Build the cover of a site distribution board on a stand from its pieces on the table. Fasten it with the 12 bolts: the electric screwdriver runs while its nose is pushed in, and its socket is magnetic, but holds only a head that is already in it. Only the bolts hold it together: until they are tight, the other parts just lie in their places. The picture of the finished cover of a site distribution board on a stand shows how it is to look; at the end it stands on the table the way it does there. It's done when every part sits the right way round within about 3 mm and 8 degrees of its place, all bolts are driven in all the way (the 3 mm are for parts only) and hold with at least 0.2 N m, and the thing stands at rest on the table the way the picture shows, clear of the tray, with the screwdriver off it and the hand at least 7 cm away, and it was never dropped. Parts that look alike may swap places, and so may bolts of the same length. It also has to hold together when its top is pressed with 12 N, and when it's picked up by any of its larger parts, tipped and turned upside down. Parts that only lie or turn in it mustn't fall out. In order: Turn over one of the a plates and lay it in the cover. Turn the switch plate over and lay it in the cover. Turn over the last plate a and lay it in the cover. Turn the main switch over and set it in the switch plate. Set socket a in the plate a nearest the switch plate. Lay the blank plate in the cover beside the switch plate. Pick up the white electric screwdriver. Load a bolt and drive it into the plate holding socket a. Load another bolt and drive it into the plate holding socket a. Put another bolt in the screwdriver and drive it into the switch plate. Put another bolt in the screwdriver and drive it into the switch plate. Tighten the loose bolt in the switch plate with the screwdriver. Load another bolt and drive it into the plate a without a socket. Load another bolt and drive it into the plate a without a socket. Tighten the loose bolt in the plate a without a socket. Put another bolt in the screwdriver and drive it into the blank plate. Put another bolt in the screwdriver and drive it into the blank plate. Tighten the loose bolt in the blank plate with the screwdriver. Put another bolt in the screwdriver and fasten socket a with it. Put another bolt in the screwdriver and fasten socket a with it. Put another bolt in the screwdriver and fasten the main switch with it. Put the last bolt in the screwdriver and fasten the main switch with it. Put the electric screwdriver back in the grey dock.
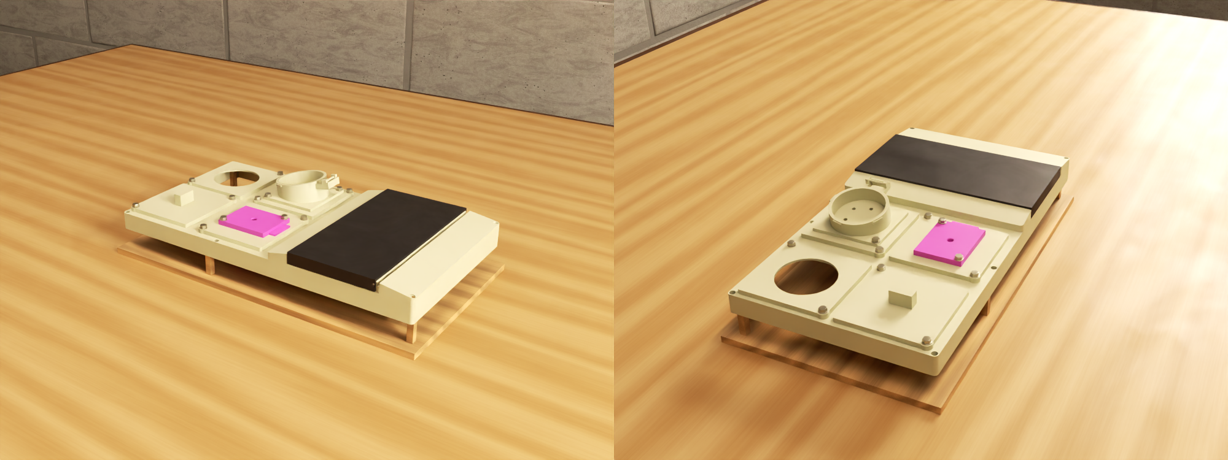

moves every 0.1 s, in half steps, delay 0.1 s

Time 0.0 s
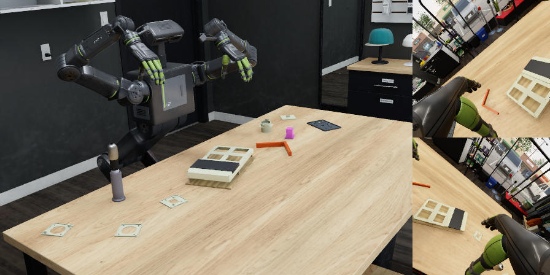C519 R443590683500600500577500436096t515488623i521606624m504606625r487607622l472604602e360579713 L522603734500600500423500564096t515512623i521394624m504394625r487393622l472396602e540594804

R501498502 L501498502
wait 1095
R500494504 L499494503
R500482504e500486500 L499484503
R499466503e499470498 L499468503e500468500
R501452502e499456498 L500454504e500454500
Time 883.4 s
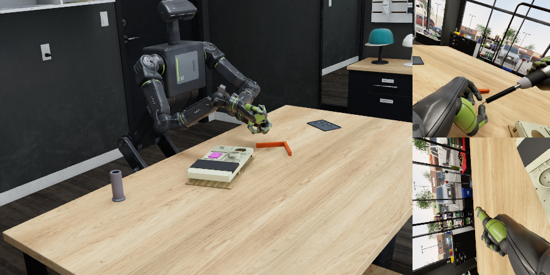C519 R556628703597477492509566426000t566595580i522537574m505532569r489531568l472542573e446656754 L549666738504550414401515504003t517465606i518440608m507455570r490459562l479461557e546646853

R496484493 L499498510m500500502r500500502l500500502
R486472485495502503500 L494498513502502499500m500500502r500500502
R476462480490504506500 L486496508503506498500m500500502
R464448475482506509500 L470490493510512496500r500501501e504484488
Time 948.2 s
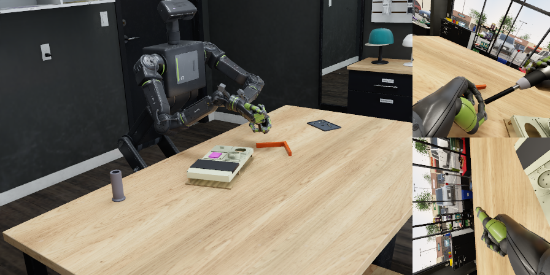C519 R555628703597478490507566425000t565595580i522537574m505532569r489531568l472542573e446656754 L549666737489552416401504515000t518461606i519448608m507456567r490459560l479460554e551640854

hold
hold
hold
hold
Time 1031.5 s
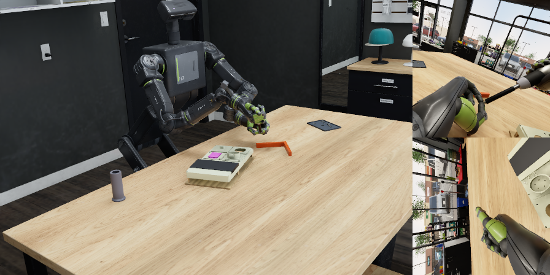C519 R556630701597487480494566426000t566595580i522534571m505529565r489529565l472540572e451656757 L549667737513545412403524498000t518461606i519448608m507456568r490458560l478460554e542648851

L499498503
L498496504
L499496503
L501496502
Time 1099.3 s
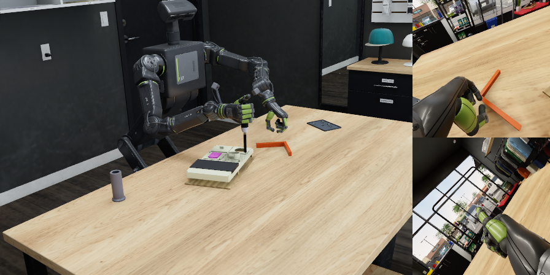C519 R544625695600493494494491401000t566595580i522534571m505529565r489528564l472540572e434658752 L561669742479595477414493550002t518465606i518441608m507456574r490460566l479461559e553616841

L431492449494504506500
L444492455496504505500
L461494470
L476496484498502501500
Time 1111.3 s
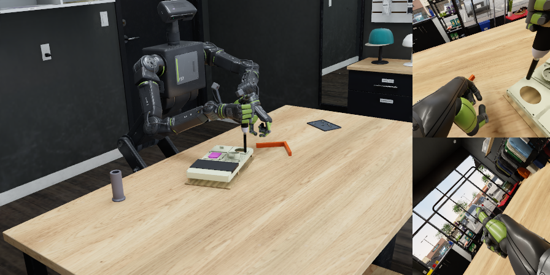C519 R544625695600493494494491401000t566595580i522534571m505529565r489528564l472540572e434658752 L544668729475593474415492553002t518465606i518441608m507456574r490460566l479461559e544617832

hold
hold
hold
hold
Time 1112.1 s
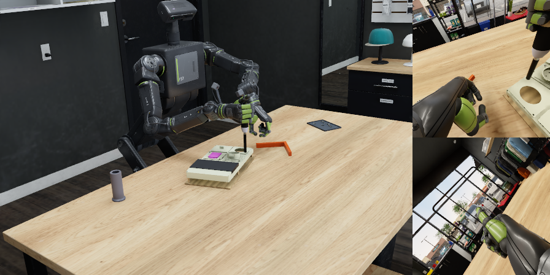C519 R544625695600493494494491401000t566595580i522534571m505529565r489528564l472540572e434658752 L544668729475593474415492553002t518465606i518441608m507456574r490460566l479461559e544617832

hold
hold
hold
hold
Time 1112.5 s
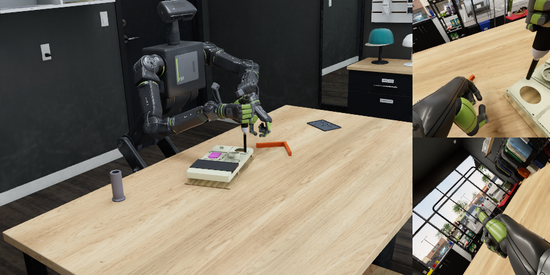C519 R544625695600493494494491401000t566595580i522534571m505529565r489528564l472540572e434658752 L544668729475593474415492553002t518465606i518441608m507456574r490460566l479461559e544617832

hold
hold
hold
hold
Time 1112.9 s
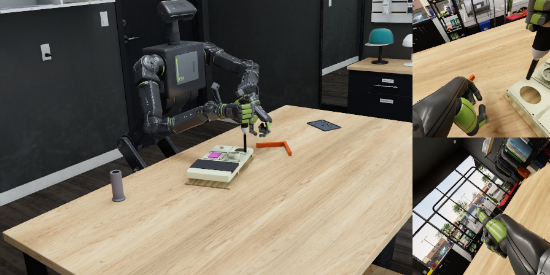C519 R544625695600493494494491401000t566595580i522534571m505529565r489528564l472540572e434658752 L544668729475593474415492553002t518465606i518441608m507456574r490460566l479461559e544617832

hold
hold
hold
hold
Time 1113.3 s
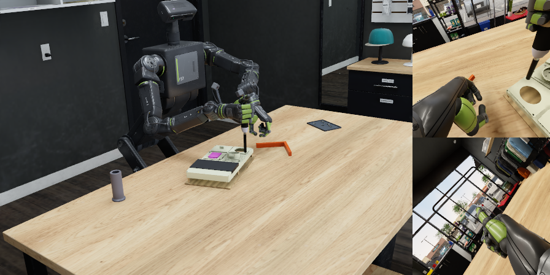C519 R544625695600493494494491401000t566595580i522534571m505529565r489528564l472540572e434658752 L544668729475593474415492553002t518465606i518441608m507456574r490460566l479461559e544617832

hold
hold
hold
hold
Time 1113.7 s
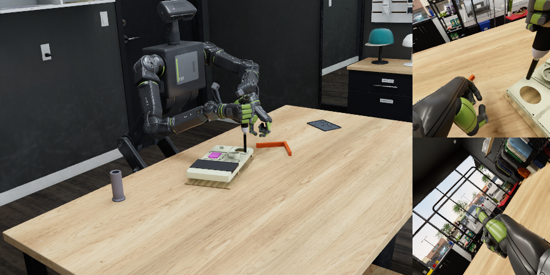C519 R544625695600493494494491401000t566595580i522534571m505529565r489528564l472540572e434658752 L544668729475593474415492553002t518465606i518441608m507456574r490460566l479461559e544617832

hold
hold
hold
hold
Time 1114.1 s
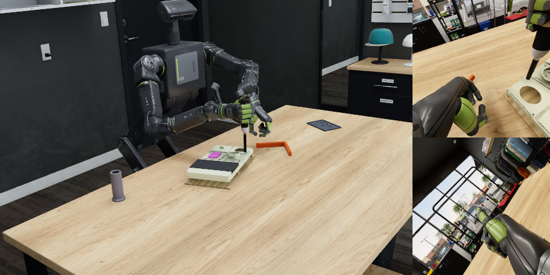C519 R544625695600493494494491401000t566595580i522534571m505529565r489528564l472540572e434658752 L544668729475593474415492553002t518465606i518441608m507456574r490460566l479461559e544617832

hold
hold
hold
hold
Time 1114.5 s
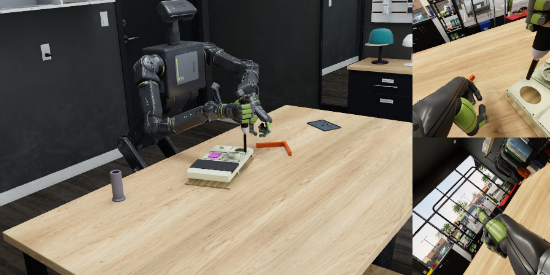C519 R544625695600493494494491401000t566595580i522534571m505529565r489528564l472540572e434658752 L544668729475593474415492553002t518465606i518441608m507456574r490460566l479461559e544617832

hold
hold
hold
hold
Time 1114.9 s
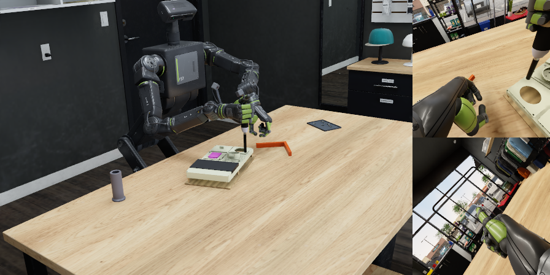C519 R544625695600493494494491401000t566595580i522534571m505529565r489528564l472540572e434658752 L544668729475593474415492553002t518465606i518441608m507456574r490460566l479461559e544617832

hold
hold
hold
hold
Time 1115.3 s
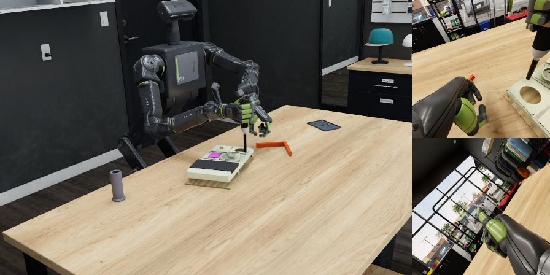C519 R544625695600493494494491401000t566595580i522534571m505529565r489528564l472540572e434658752 L544668729475593474415492553002t518465606i518441608m507456574r490460566l479461559e544617832

hold
hold
hold
hold
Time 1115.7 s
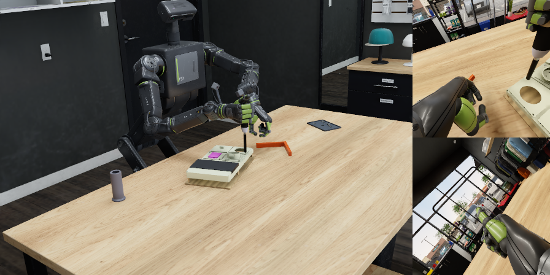C519 R544625695600493494494491401000t566595580i522534571m505529565r489528564l472540572e434658752 L544668729475593474415492553002t518465606i518441608m507456574r490460566l479461559e544617832

hold
hold
hold
hold
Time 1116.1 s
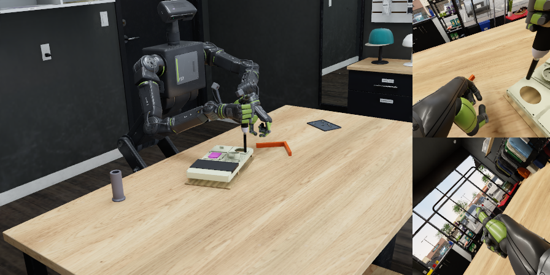C519 R544625695600493494494491401000t566595580i522534571m505529565r489528564l472540572e434658752 L544668729475593474415492553002t518465606i518441608m507456574r490460566l479461559e544617832

hold
hold
hold
hold
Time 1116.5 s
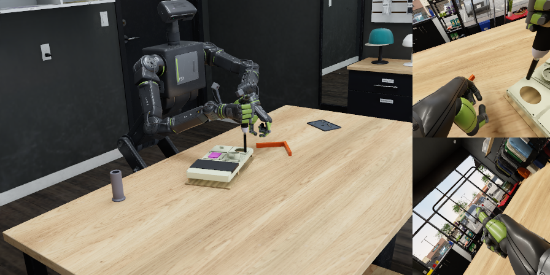C519 R544625695600493494494491401000t566595580i522534571m505529565r489528564l472540572e434658752 L544668729475593474415492553002t518465606i518441608m507456574r490460566l479461559e544617832

hold
hold
hold
hold
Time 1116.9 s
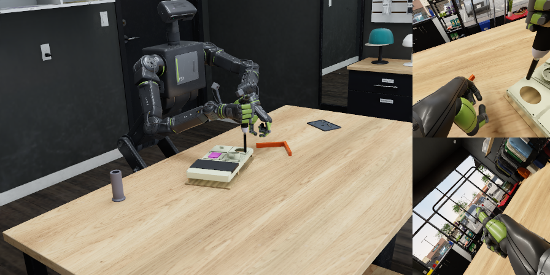C519 R544625695600493494494491401000t566595580i522534571m505529565r489528564l472540572e434658752 L544668729475593474415492553002t518465606i518441608m507456574r490460566l479461559e544617832

hold
hold
hold
hold
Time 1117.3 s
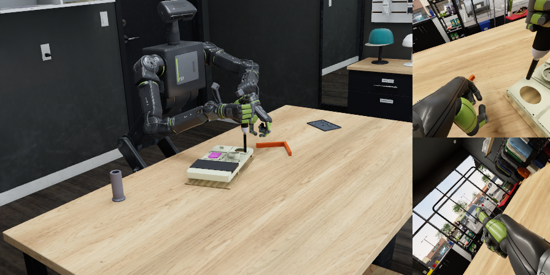C519 R544625695600493494494491401000t566595580i522534571m505529565r489528564l472540572e434658752 L544668729475593474415492553002t518465606i518441608m507456574r490460566l479461559e544617832

hold
hold
hold
hold
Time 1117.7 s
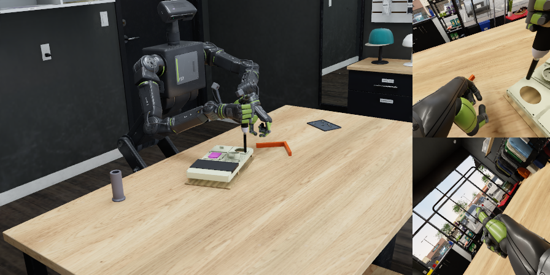C519 R544625695600493494494491401000t566595580i522534571m505529565r489528564l472540572e434658752 L544668729475593474415492553002t518465606i518441608m507456574r490460566l479461559e544617832

hold
hold
hold
hold
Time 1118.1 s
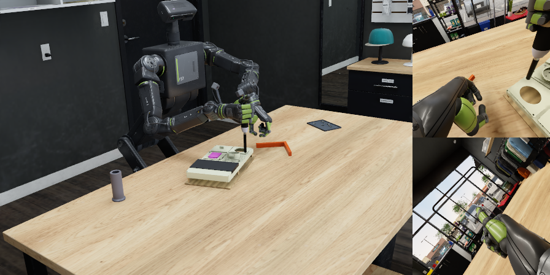C519 R544625695600493494494491401000t566595580i522534571m505529565r489528564l472540572e434658752 L544668729475593474415492553002t518465606i518441608m507456574r490460566l479461559e544617832

hold
hold
hold
hold
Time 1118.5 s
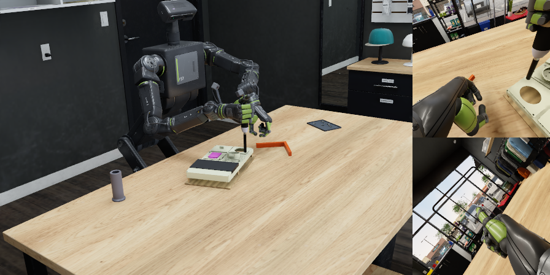C519 R544625695600493494494491401000t566595580i522534571m505529565r489528564l472540572e434658752 L544668729475593474415492553002t518465606i518441608m507456574r490460566l479461559e544617832

hold
hold
hold
hold
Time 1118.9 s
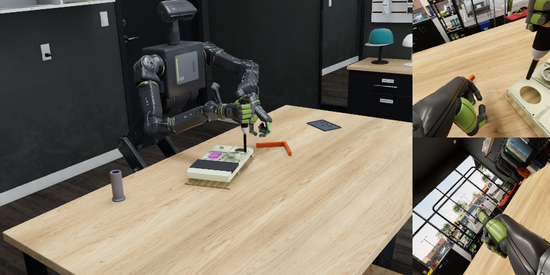C519 R544625695600493494494491401000t566595580i522534571m505529565r489528564l472540572e434658752 L544668729475593474415492553002t518465606i518441608m507456574r490460566l479461559e544617832

hold
hold
hold
hold
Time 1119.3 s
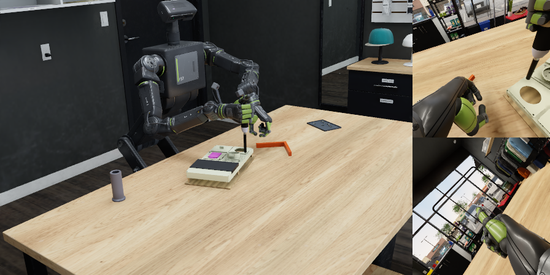C519 R544625695600493494494491401000t566595580i522534571m505529565r489528564l472540572e434658752 L544668729475593474415492553002t518465606i518441608m507456574r490460566l479461559e544617832

hold
hold
hold
hold
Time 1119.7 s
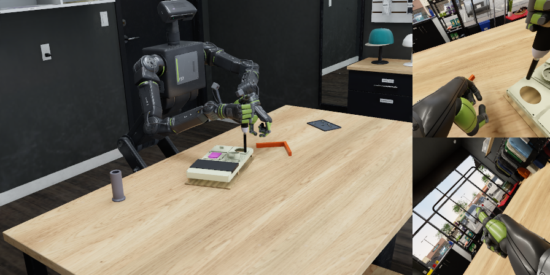C519 R544625695600493494494491401000t566595580i522534571m505529565r489528564l472540572e434658752 L544668729475593474415492553002t518465606i518441608m507456574r490460566l479461559e544617832

hold
hold
hold
hold
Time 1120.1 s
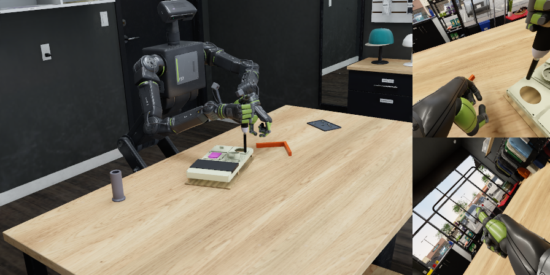C519 R544625695600493494494491401000t566595580i522534571m505529565r489528564l472540572e434658752 L544668729475593474415492553002t518465606i518441608m507456574r490460566l479461559e544617832

hold
hold
hold
hold
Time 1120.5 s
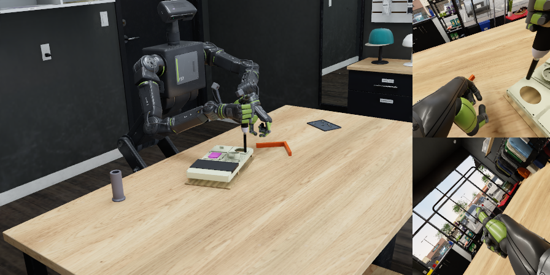C519 R544625695600493494494491401000t566595580i522534571m505529565r489528564l472540572e434658752 L544668729475593474415492553002t518465606i518441608m507456574r490460566l479461559e544617832

hold
hold
hold
hold
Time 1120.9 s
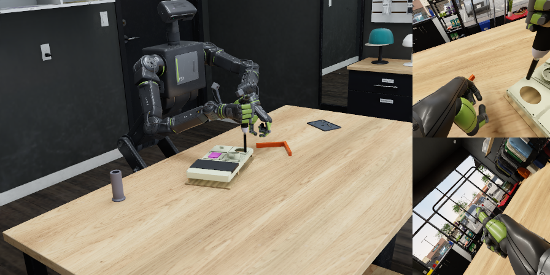C519 R544625695600493494494491401000t566595580i522534571m505529565r489528564l472540572e434658752 L544668729475593474415492553002t518465606i518441608m507456574r490460566l479461559e544617832

hold
hold
hold
hold
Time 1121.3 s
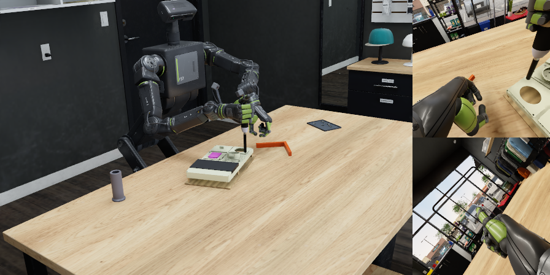C519 R544625695600493494494491401000t566595580i522534571m505529565r489528564l472540572e434658752 L544668729475593474415492553002t518465606i518441608m507456574r490460566l479461559e544617832

hold
hold
hold
hold
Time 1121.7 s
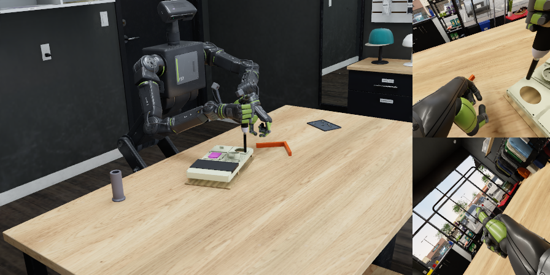C519 R544625695600493494494491401000t566595580i522534571m505529565r489528564l472540572e434658752 L544668729475593474415492553002t518465606i518441608m507456574r490460566l479461559e544617832

hold
hold
hold
hold
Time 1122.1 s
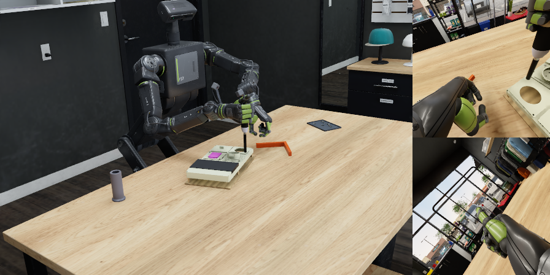C519 R544625695600493494494491401000t566595580i522534571m505529565r489528564l472540572e434658752 L544668729475593474415492553002t518465606i518441608m507456574r490460566l479461559e544617832

hold
hold
hold
hold
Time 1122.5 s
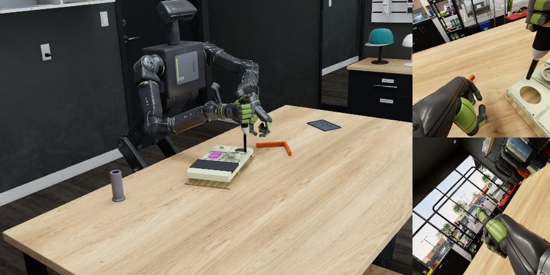C519 R544625695600493494494491401000t566595580i522534571m505529565r489528564l472540572e434658752 L544668729475593474415492553002t518465606i518441608m507456574r490460566l479461559e544617832

hold
hold
R502506503
hold
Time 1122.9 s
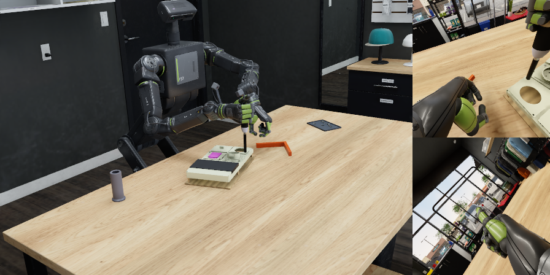C519 R544625695600493494494491401000t566595580i522534571m505529565r489528564l472540572e434658752 L544668729475593474415492553002t518465606i518441608m507456574r490460566l479461559e544617832

R503504505
R504504502
hold
hold
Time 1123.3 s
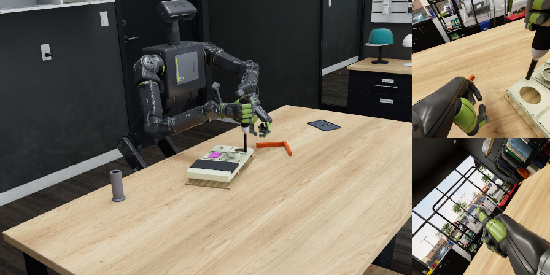C519 R545624695600493494494491401000t566595580i522534571m505529565r489528564l472540572e435658752 L544668729475593474415492553002t518465606i518441608m507456574r490460566l479461559e544617832

R500508504
hold
hold
hold
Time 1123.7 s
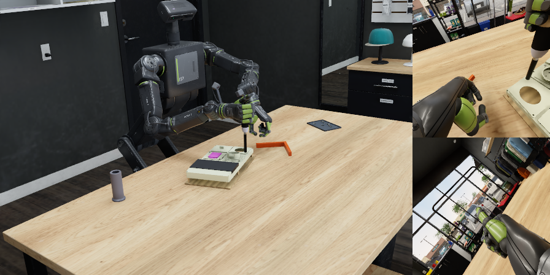C519 R545625696600493494494491401000t566595580i522534571m505529565r489528564l472540572e435658752 L544668729475593474415492553002t518465606i518441608m507456574r490460566l479461559e544617832

hold
hold
hold
hold
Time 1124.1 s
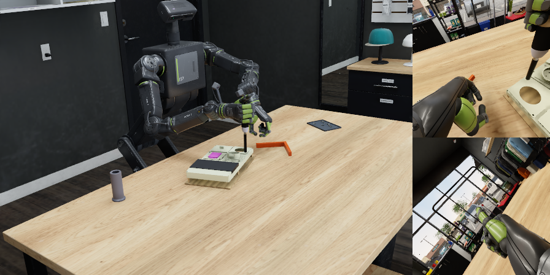C519 R545625696600493494494491401000t566595580i522534571m505529565r489528564l472540572e435658752 L544668729475593474415492553002t518465606i518441608m507456574r490460566l479461559e544617832

hold
hold
hold
hold
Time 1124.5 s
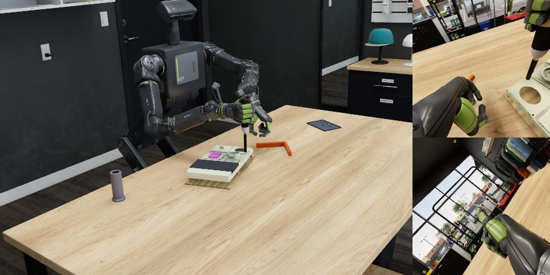C519 R545625696600493494494491401000t566595580i522534571m505529565r489528564l472540572e435658752 L544668729475593474415492553002t518465606i518441608m507456574r490460566l479461559e544617832

hold
hold
hold
hold
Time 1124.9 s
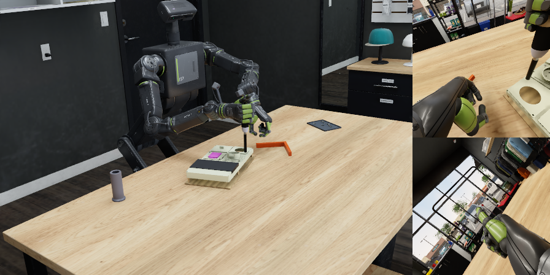C519 R545625696600493494494491401000t566595580i522534571m505529565r489528564l472540572e435658752 L544668729475593474415492553002t518465606i518441608m507456574r490460566l479461559e544617832

hold
hold
hold
hold
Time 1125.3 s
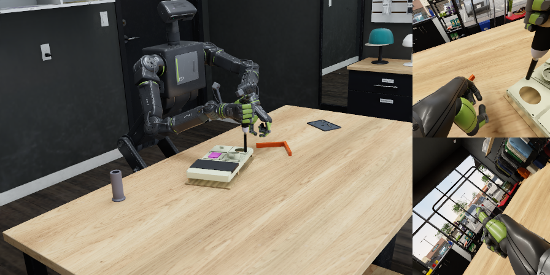C519 R545625696600493494494491401000t566595580i522534571m505529565r489528564l472540572e435658752 L544668729475593474415492553002t518465606i518441608m507456574r490460566l479461559e544617832

hold
hold
hold
hold
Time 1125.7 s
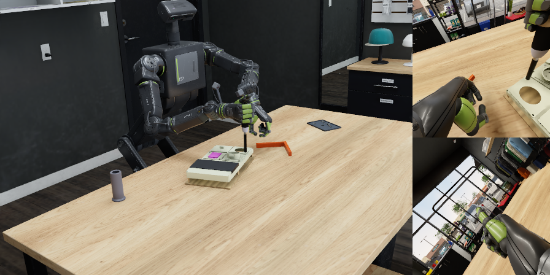C519 R545625696600493494494491401000t566595580i522534571m505529565r489528564l472540572e435658752 L544668729475593474415492553002t518465606i518441608m507456574r490460566l479461559e544617832

hold
hold
hold
hold
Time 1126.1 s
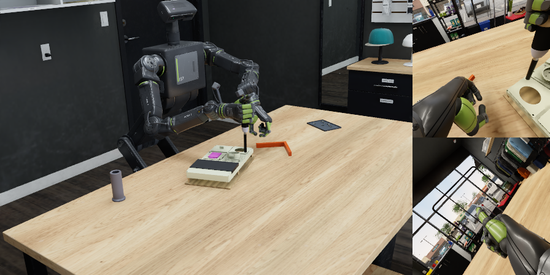C519 R545625696600493494494491401000t566595580i522534571m505529565r489528564l472540572e435658752 L544668729475593474415492553002t518465606i518441608m507456574r490460566l479461559e544617832

hold
hold
hold
hold
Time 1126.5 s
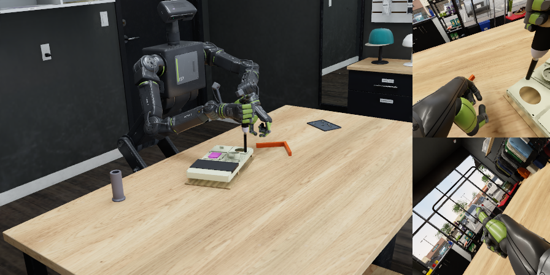C519 R545625696600493494494491401000t566595580i522534571m505529565r489528564l472540572e435658752 L544668729475593474415492553002t518465606i518441608m507456574r490460566l479461559e544617832

hold
hold
hold
hold
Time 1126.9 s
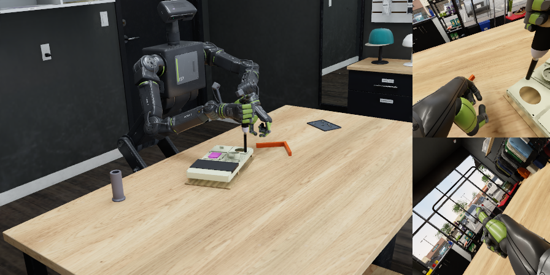C519 R545625696600493494494491401000t566595580i522534571m505529565r489528564l472540572e435658752 L544668729475593474415492553002t518465606i518441608m507456574r490460566l479461559e544617832

hold
hold
hold
hold
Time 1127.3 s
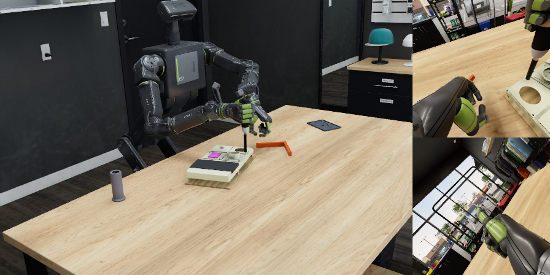C519 R545625696600493494494491401000t566595580i522534571m505529565r489528564l472540572e435658752 L544668729475593474415492553002t518465606i518441608m507456574r490460566l479461559e544617832

hold
hold
hold
hold
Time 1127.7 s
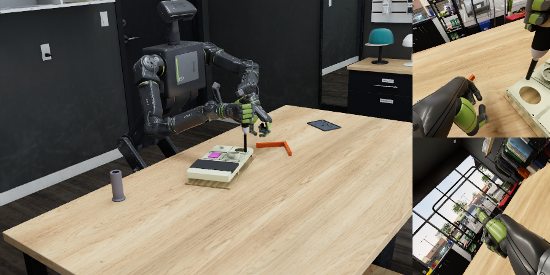C519 R545625696600493494494491401000t566595580i522534571m505529565r489528564l472540572e435658752 L544668729475593474415492553002t518465606i518441608m507456574r490460566l479461559e544617832

hold
hold
hold
hold
